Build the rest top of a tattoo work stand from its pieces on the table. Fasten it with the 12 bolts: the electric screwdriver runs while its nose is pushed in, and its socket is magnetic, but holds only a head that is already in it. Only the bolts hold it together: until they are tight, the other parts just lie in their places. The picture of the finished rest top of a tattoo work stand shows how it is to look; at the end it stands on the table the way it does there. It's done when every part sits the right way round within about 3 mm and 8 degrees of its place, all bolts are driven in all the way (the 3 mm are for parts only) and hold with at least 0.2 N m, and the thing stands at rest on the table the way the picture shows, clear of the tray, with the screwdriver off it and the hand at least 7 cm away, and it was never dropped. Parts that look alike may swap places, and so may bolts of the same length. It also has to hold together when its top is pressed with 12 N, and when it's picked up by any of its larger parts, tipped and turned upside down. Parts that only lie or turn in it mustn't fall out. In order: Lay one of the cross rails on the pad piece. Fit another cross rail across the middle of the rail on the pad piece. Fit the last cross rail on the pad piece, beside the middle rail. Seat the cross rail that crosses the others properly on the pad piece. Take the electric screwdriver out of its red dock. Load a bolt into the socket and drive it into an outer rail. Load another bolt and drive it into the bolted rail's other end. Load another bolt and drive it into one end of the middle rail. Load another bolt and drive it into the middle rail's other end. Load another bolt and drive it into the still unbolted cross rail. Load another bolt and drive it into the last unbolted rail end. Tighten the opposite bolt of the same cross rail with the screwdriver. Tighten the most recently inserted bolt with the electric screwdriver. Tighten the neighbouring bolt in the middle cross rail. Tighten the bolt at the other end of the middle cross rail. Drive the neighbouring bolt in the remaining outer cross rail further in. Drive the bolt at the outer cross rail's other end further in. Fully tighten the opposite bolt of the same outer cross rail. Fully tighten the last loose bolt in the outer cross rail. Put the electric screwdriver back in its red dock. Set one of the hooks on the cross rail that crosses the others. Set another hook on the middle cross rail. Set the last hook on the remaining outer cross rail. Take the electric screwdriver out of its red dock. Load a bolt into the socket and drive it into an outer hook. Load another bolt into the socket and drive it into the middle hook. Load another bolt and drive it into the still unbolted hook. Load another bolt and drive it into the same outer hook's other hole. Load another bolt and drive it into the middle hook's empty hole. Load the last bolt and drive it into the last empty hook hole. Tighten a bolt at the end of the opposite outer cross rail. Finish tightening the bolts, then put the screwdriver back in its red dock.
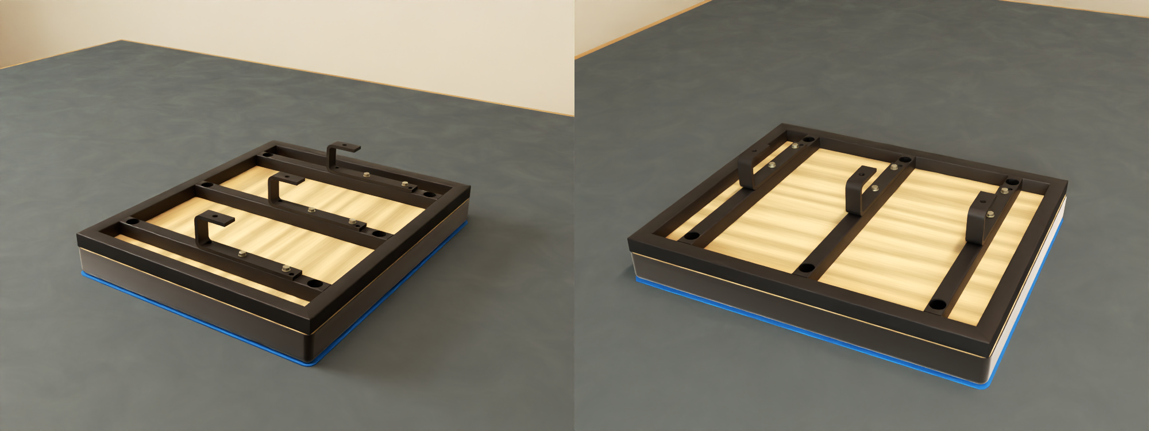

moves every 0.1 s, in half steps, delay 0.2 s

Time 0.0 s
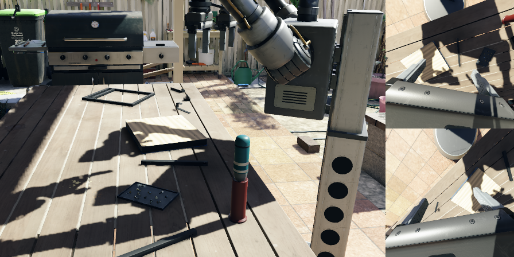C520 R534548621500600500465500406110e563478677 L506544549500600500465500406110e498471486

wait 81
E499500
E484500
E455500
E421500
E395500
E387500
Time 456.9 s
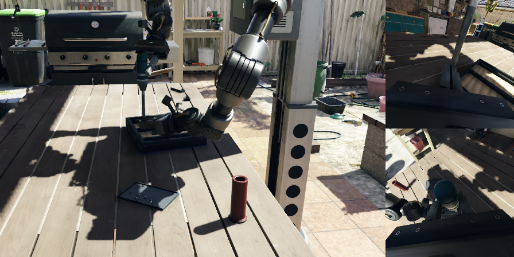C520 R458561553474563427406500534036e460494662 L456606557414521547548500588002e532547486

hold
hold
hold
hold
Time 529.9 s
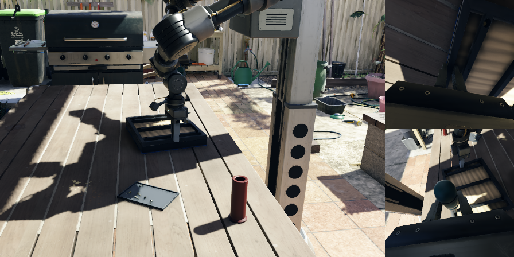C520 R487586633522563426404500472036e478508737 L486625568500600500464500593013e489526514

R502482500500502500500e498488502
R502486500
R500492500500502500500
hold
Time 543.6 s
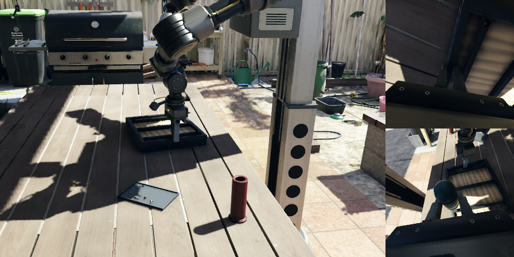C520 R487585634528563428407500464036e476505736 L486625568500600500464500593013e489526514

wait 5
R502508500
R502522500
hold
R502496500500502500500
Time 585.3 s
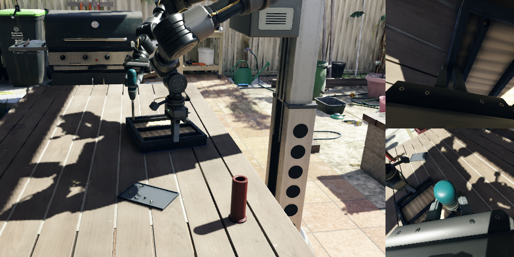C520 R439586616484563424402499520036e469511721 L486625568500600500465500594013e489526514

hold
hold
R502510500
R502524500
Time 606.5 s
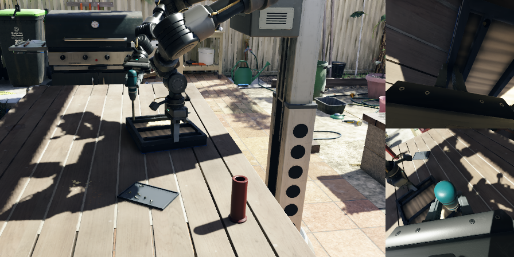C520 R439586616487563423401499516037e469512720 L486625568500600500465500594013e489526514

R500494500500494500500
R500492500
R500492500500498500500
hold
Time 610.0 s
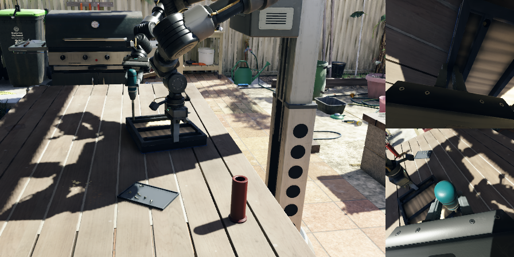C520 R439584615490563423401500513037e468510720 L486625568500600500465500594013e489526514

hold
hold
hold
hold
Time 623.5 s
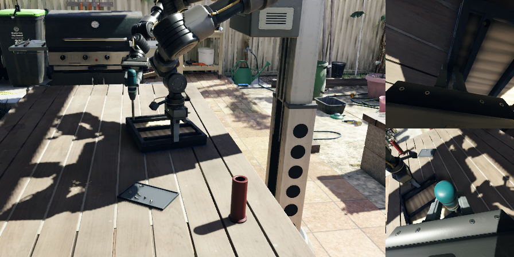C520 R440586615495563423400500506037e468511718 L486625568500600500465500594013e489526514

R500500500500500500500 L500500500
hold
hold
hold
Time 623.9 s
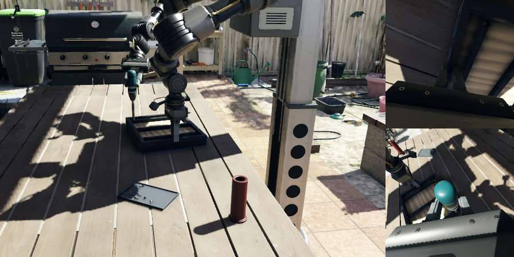C520 R439586615496563423400500506037e468511718 L486625568500600500465500594013e489526514

hold
hold
R500500500
R500494500
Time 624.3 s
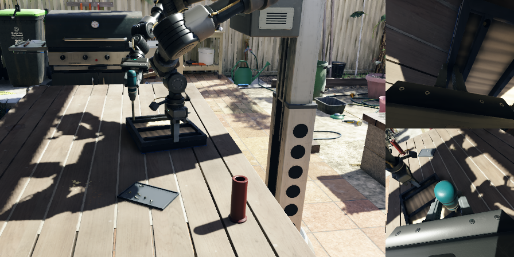C520 R439586615496563422400500506037e468511718 L486625568500600500465500594013e489526514

R500492500
hold
hold
hold
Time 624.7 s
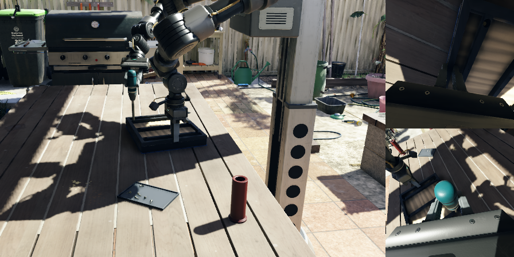C520 R439586615496563423400500506037e468511718 L486625568500600500465500594013e489526514

hold
hold
hold
hold
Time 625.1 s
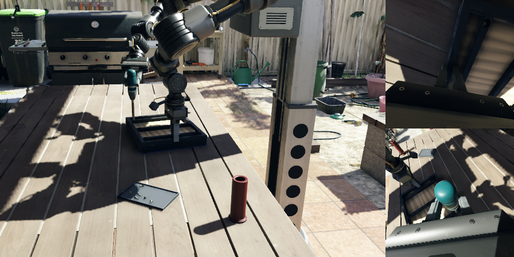C520 R439586615496563423400500506037e468510718 L486625568500600500465500594013e489526514

hold
L500498500
hold
L500496500
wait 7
R502492500500502500500
R502486500
hold
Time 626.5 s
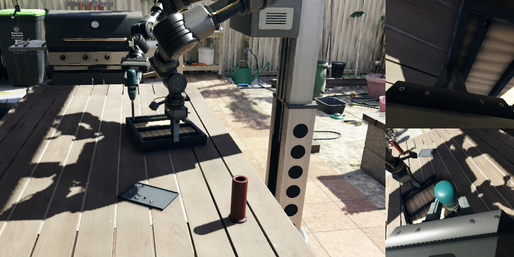C520 R439586615496563423400500506037e468510718 L486625568500600500465500594013e489526514

hold
hold
hold
hold
hold
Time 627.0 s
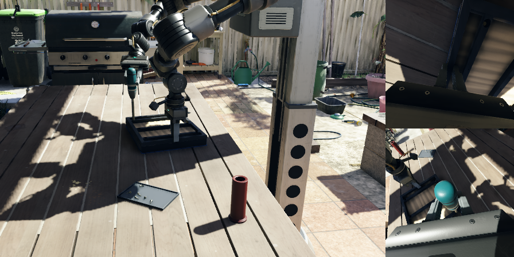C520 R439584615495563423400500507037e468510719 L486625568500600500465500594013e489526514

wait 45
R500496502
R500492502
R502486502
R506478502
R512470505500498500500
R535470516500492500500
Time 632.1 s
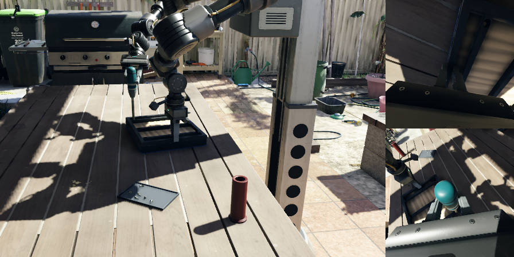C520 R440582615495563423400500507037e468508720 L486625568500600500465500594013e489526514

R562474526500486500500
R589486534500480500500
R603492539498476500500
R609496541498474500500e525490544
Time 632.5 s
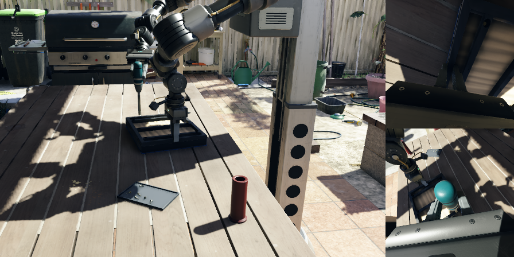C520 R448578619499564423400500501037e469505724 L486625568500600500465500594013e489526514

R611498541498474500500
R613498540500474500500
R611502541500476498500
R595504534498480498500
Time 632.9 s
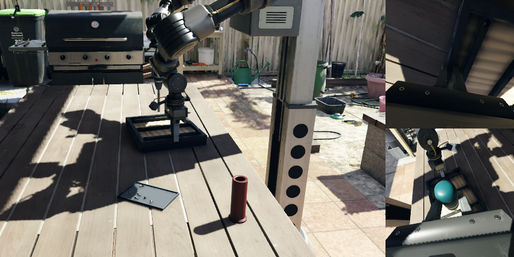C520 R469577627512563423401499484037e474504733 L486625568500600500465500594013e489526514

R574512527498482498500
R545514517498488500500
R523512508
R508508503
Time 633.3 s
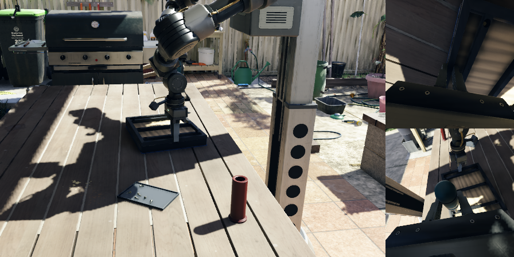C520 R486579633523562425404500471037e479505739 L486625568500600500465500594013e489526514

hold
hold
hold
hold
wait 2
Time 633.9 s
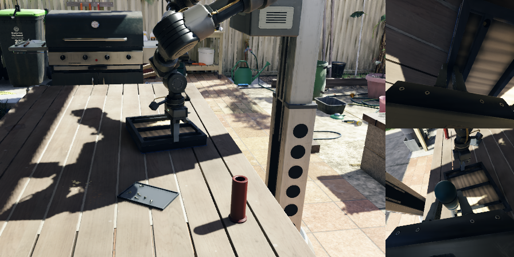C520 R487581634523562425405500470037e480506740 L486625568500600500465500594013e489526514

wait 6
R500500502
R500506502e496498496
R500510502500500498500
R500510500
R500508500
R502506500
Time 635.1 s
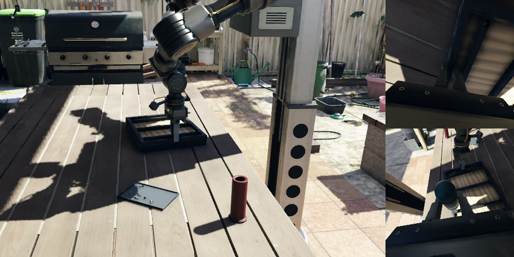C520 R487582634524562425405500470037e479507739 L486625568500600500465500594013e489526514

R502504502
hold
hold
R500498500
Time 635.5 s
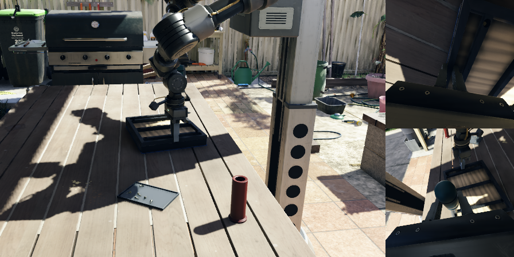C520 R487584634524562425405500470037e479507739 L486625568500600500465500594013e489526514

hold
hold
R502502500
R502510500
R502512500
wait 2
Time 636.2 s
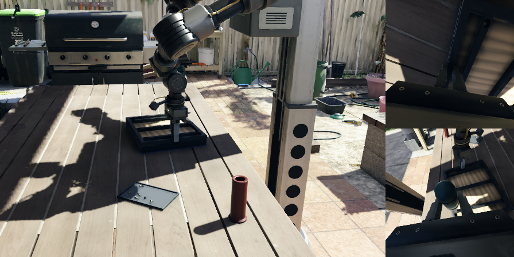C520 R487585634524562425405500470037e479508739 L486625568500600500465500594013e489526514

R500498502
hold
hold
hold
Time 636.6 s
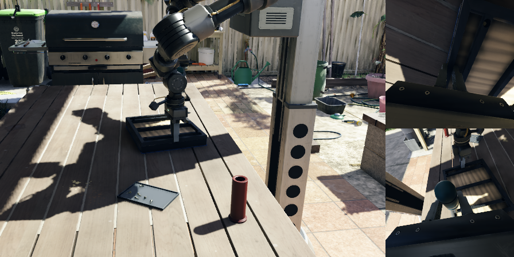C520 R487586634524562425405500470037e479509739 L486625568500600500465500594013e489526514

hold
hold
hold
R502500500
R502502500
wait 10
R500500500500498500500
R502496502500490500500
R502492502502486500500
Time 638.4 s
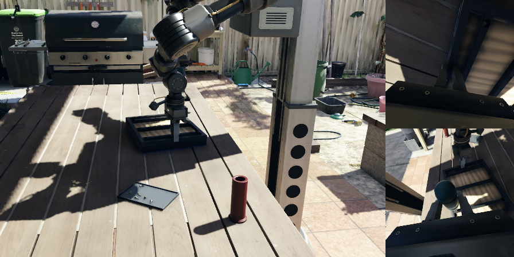C520 R487586634524562425405500470037e479509739 L486625568500600500465500594013e489526514

hold
hold
hold
hold
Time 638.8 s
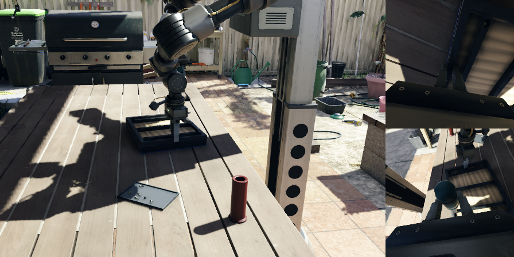C520 R487585634529562427407501464037e478507737 L486625568500600500465500594013e489526514

hold
R500502500
R500514500
R500516502
R502500502
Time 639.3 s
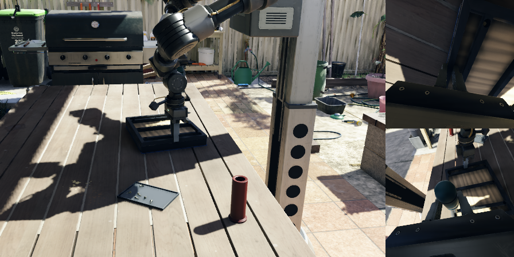C520 R487585634529562427407500464037e478508737 L486625568500600500465500594013e489526514

R502488502500502502500
R500486502
R500490502500502500500
hold
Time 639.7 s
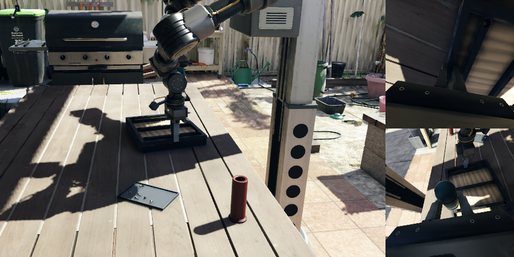C520 R488586634528562427406500465037e478508738 L486625568500600500465500594013e489526514

hold
hold
hold
hold
R500502500
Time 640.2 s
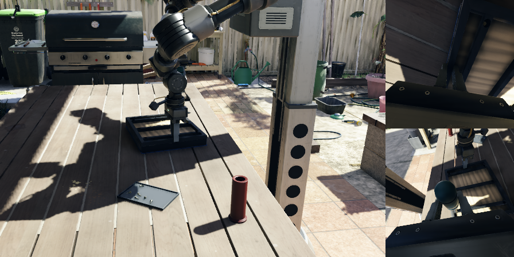C520 R488585634527562427406500465037e478508738 L486625568500600500465500594013e489526514

R500514500500502500500
R500516500
R500498502
R502484502500502500500
R500486500500504500500
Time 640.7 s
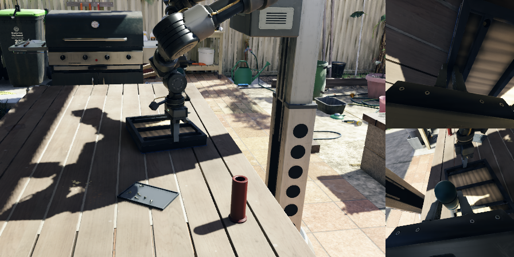C520 R487586634527562426406500466037e478509737 L486625568500600500465500594013e489526514

hold
hold
hold
hold
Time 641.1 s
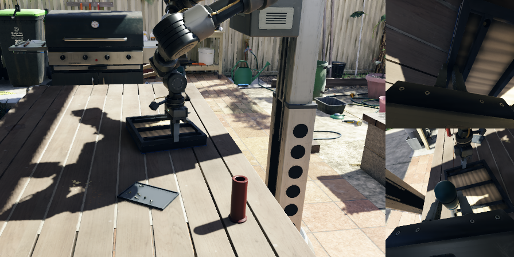C520 R487585634526562426406500467037e479508738 L486625568500600500465500594013e489526514

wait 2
R502502502
R502516502500502500500
R500520502
R500502502
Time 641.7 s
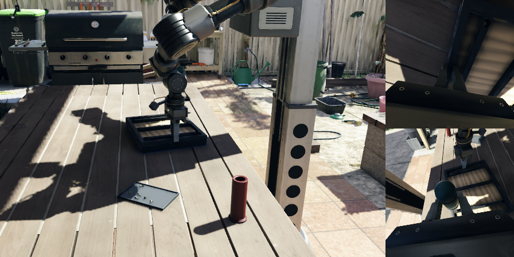C520 R487585634526562426406500467037e479508738 L486625568500600500465500594013e489526514

R500484502500502500500
R500486500
R500490500502504500500 L500496500
R502496500500502500500
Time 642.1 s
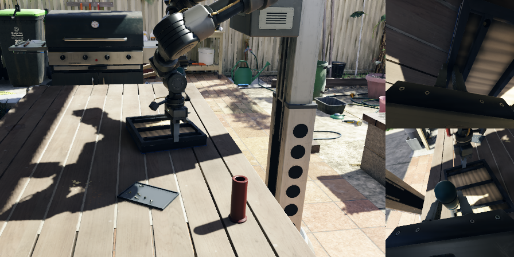C520 R487585634525562425405500469037e479509739 L486625568500600500465500594013e489526514

hold
hold
hold
hold
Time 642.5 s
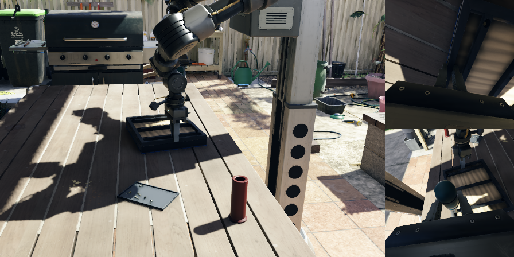C520 R487585634524562425405500470037e480509739 L486625568500600500465500594013e489526514

R500504502
R502516502
R502518500e498508494
R500500500500502500500
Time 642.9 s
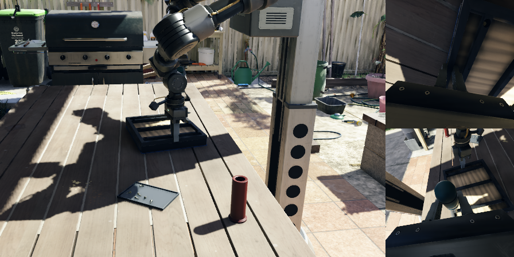C520 R487586634524562425405500470037e480510739 L486625568500600500465500594013e489526514

R500484500
R500500500500500500500 L500500500
hold
hold
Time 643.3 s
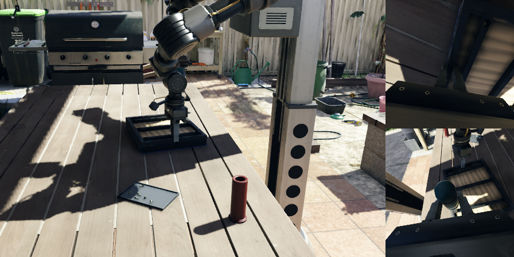C520 R487586634523562425405500470037e480509739 L486625568500600500465500594013e489526514

hold
hold
hold
R502498500500496500500
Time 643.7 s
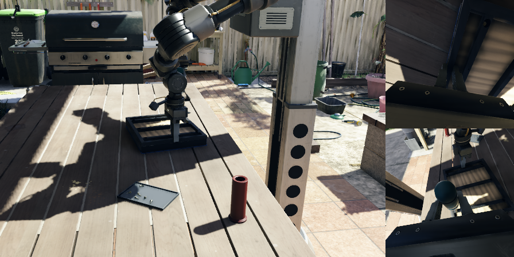C520 R487586634524562425405500469037e479509739 L486625568500600500465500594013e489526514

R502492500500490500500
R502490500500488500500
R500490500
hold
